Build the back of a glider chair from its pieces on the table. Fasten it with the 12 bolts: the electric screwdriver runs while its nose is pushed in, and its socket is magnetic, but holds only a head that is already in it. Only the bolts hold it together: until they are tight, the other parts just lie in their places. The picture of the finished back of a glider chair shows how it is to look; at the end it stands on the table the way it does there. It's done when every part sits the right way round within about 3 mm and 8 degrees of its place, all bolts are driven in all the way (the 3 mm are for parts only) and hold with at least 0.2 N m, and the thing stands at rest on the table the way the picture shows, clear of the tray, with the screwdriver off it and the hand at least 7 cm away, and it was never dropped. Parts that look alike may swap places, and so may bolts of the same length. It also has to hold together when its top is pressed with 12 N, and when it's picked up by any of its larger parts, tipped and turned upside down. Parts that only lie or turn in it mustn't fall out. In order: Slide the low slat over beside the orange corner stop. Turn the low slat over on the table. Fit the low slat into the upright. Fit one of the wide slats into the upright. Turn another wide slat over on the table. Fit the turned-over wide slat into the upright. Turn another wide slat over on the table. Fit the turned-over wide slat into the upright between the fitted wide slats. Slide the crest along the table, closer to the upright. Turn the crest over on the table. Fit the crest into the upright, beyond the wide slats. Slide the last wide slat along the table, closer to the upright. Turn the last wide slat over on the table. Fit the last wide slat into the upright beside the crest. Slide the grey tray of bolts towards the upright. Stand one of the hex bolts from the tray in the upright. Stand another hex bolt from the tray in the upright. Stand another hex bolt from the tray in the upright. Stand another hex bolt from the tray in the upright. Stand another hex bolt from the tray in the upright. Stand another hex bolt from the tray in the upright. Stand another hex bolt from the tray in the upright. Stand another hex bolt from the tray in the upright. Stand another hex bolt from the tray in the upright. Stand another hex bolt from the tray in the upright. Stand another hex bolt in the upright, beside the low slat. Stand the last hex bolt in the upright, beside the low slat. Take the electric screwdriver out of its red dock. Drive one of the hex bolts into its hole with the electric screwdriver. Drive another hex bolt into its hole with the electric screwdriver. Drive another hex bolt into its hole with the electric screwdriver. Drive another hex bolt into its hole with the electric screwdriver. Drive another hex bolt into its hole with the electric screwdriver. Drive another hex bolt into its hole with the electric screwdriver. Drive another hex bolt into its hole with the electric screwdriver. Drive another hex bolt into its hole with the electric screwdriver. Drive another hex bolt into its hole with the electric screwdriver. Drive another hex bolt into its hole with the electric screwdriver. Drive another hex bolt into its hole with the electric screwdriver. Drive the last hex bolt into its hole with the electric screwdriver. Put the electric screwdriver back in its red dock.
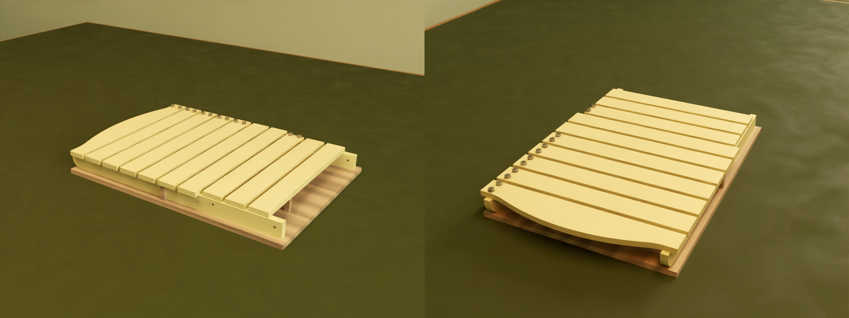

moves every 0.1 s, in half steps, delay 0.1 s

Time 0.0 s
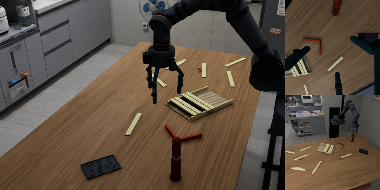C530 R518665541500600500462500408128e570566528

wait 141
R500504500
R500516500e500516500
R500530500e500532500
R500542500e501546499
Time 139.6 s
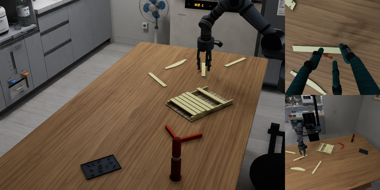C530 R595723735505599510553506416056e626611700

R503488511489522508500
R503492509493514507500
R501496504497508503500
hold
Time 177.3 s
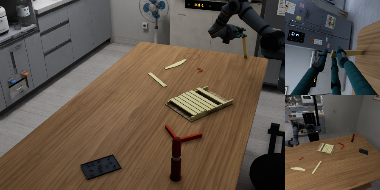C530 R662688785574529560544547424030e630620711

R453534460477502528500
R454540464477500528500
R457546467477500531500
R461552471477500531500
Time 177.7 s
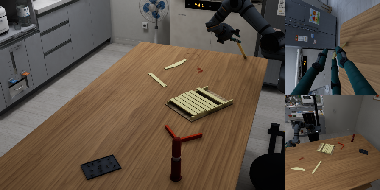C530 R651695776566552554534542416030e629614705

R465556475475500529500
R472562480477500528500
R478562483477500528500
R483560486478500526500
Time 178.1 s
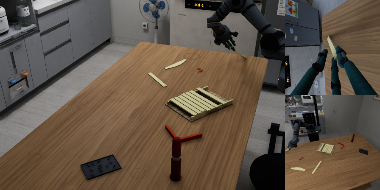C530 R643707770553573543526534410030e631612706

R489556488480500525500
R492548491484500521500
R496538493488500517500
R499530496490500513500
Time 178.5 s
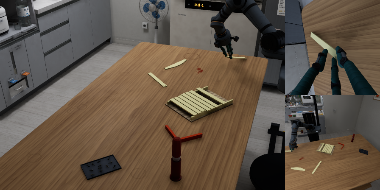C530 R640719767539586532521525406030e635613710

R500526497491500511500
R500524500493500510500
R500522497493500507500
R500522497493500507500
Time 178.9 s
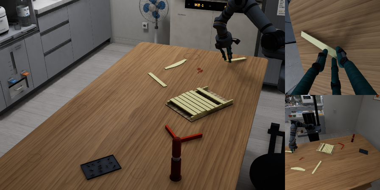C530 R640725767532591526519521404030e638614714

R500522500493500510500
R500522500493500510500
R500518500494500508500
R499514499497500506500
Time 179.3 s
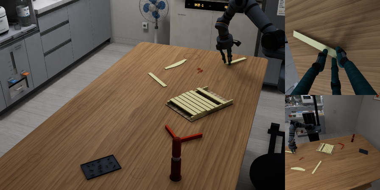C530 R639730766527594521518517403030e640616718

R499510499497500503509
hold
hold
hold
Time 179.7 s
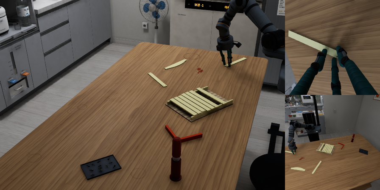C530 R639732766524595519518515403038e641617719

hold
R501496501
R501490501
R503484503497504503500
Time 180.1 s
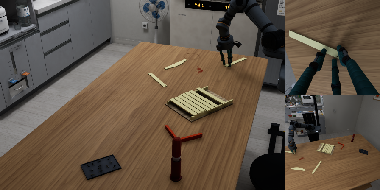C530 R639732766524595519518515403039e641616719

R504480501497510506517
R510478504494516508500
R513480504491524511500
R514482509491528514500
